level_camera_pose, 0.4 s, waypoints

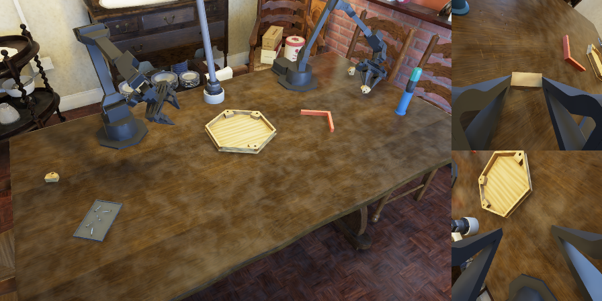R -186 666 955, 46 85 27, -19 39 -90, 66. L 685 794 1387, -36 63 -69, -86 -51 -2, 39. Camera 1619, 0 66 75, 100 0 0
R453666489546585527481539410066 L671699597464563431414449498039

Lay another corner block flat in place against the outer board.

L664695583445571456416450523029
